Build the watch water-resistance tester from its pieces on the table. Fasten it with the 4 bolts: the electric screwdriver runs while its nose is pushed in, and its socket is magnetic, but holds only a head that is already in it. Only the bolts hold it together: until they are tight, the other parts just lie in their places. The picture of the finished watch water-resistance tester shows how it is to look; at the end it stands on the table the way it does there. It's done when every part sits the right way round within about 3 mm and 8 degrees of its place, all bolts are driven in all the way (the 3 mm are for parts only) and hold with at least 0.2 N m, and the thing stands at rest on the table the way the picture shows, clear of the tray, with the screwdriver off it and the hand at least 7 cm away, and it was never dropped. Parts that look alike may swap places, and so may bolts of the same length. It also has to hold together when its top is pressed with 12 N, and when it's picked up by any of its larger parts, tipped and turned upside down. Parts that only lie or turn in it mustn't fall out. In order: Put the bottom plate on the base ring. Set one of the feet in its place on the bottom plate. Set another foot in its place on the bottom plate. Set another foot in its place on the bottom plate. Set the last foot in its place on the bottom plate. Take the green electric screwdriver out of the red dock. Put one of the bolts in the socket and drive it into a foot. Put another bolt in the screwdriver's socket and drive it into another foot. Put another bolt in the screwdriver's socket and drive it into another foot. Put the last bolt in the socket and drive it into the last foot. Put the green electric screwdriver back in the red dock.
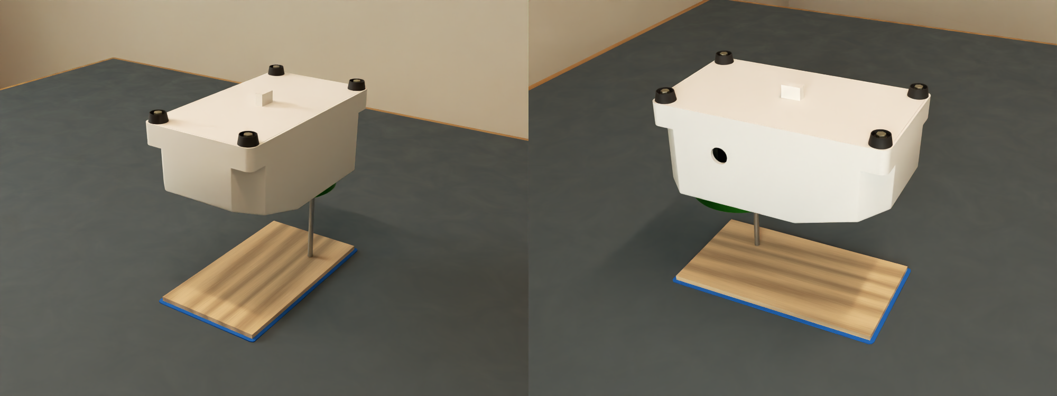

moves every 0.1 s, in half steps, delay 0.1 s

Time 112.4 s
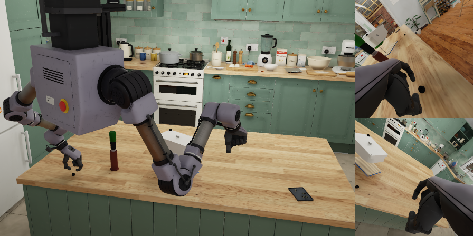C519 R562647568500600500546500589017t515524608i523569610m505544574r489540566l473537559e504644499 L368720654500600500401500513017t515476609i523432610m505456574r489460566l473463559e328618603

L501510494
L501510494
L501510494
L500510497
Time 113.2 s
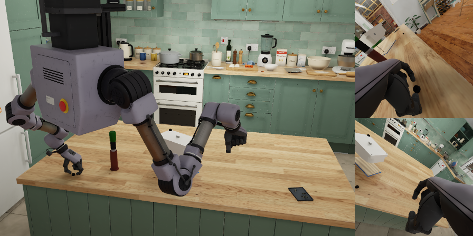C519 R562647568500600500546500589017t515524608i523569610m505544574r489540566l473537559e504644499 L369725653500600500401500513017t515476609i523432610m505456574r489460566l473463559e330621602

L498508501
L500506500
L500500500i500499500
hold
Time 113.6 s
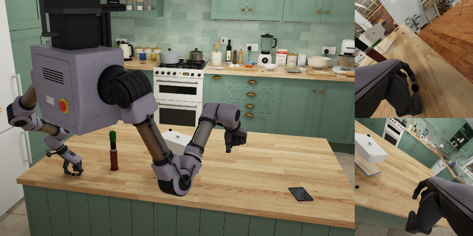C519 R562647568500600500546500589017t515524608i523569610m505544574r489540566l473537559e504644499 L369726653500600500401500513017t515476608i523432610m505456574r489460566l473463559e332623602

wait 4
Lt500497500i500502500
Lt500495500i499505500
hold
Li499505500
Li499505500
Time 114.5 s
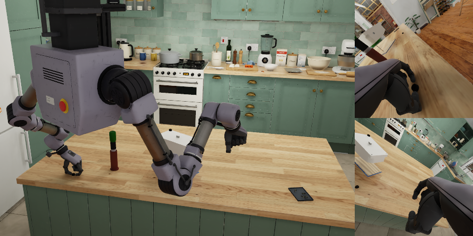C519 R562647568500600500546500589017t515524608i523569610m505544574r489540566l473537559e504644499 L369726653500600500401500513011t515472609i522435610m505456574r489460566l473463559e331623602

Lt500499500i500505500
Lt500498500i500505500
Lt500497500i500505500
Lt500496500i500503500
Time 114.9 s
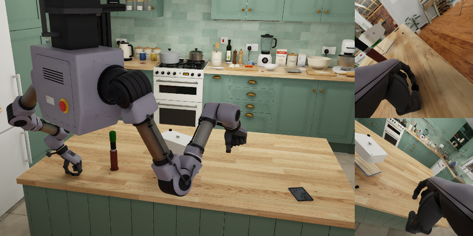C519 R562647568500600500546500589017t515524608i523569610m505544574r489540566l473537559e504644499 L369726653500600500401500513006t515470609i522442610m505456574r489460566l473463559e331623602

Lt500499499i500502499m500500499
Lt501498499i500502498m500500497r500500498l500499498
Lr500500497l500500498
Lt501496499i500504498m500500497l500500498
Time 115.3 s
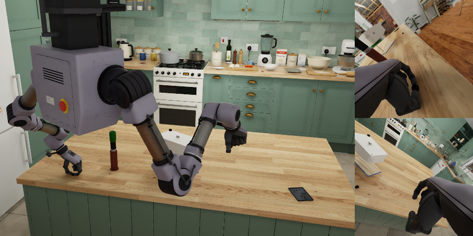C519 R562647568500600500546500589017t515524608i523569610m505544574r489540566l473537559e504644499 L369726653500600500401500513005t515470609i522442610m505456573r489460566l473463559e331622602

Lm500500497r500500497l500500498
Lt500497499
Lm500500498r500499498
Ll500499499
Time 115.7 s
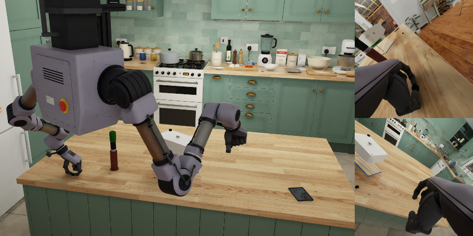C519 R562647568500600500546500589017t515524608i523569610m505544574r489540566l473537559e504644499 L369726653500600500401500513005t515470609i522442610m505456569r489460562l473462556e331623602

hold
hold
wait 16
L500488500
L500468500
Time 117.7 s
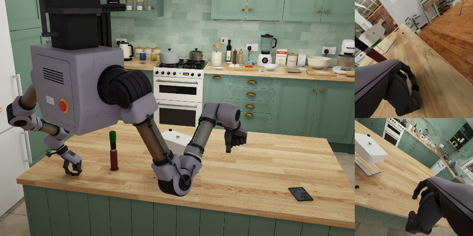C519 R562647568500600500546500589017t515524608i523569610m505544574r489540566l473537559e504644499 L369726653500600500401500513005t515470608i522443610m505456568r488459561l473461555e331623602

L504452505500498500500
L510444515500496500500
L519448531500494500500
L529460546500490500500
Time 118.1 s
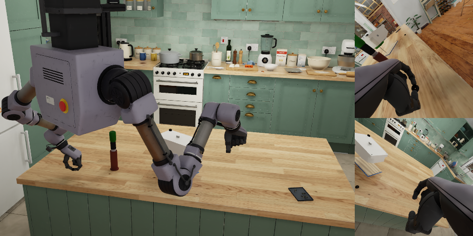C519 R562647568500600500546500589017t515524608i523569610m505544574r489540566l473537559e504644499 L369717654500600500401500511005t515470609i522443610m505456568r488459561l473461555e325614604

L535466557500486500500
L537468560500486500500
L535468561502486499500
L535468561502486499500t501497499
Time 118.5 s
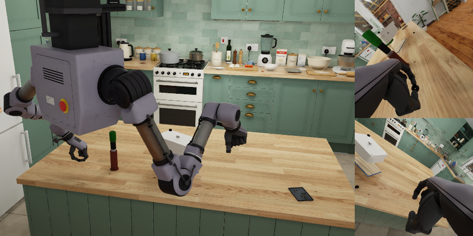C519 R562647568500600500546500589017t515524608i523569610m505544574r489540566l473537559e504644499 L376709665500600500400500503005t515470609i522443610m505456568r488459561l473461555e327613609

L536470558500486500500
L537470557500486500500
L541470552500486500500
L543470545500486500500
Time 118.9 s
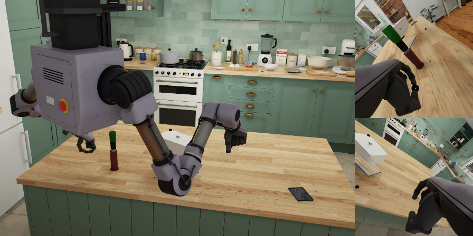C519 R562647568500600500546500589017t515524608i523569610m505544574r489540566l473537559e504644499 L384702678500600500400500493005t515470609i522443610m505456568r488459561l473461555e332616613

L547468540500484500500
L552464533502484499500i500503499
L555460528502484499500
L558460525501484502500
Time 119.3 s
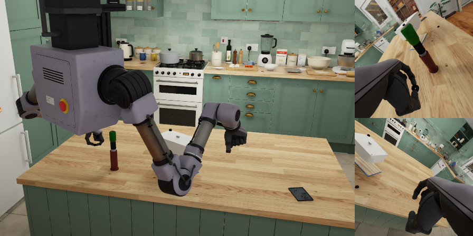C519 R562647568500600500546500589017t515524608i523569610m505544574r489540566l473537559e504644499 L393696686500600500402500482005t515470609i522443610m505456568r488459561l473461555e337619616

L561460523501482502500t501496499
L563460519500482500500
L560460519502482499500
L560458519502482499500t501497499
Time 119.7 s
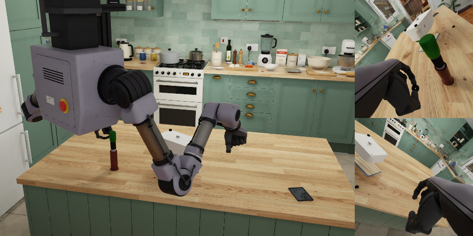C519 R562647568500600500546500589017t515524608i523569610m505544574r489540566l473537559e504644499 L406687691500600500405500470005t515470609i522443610m505456568r488459561l473461555e343623617

L561460516500484500500
L563460512500484500500
L563464506500484500500
L563466499500484500500
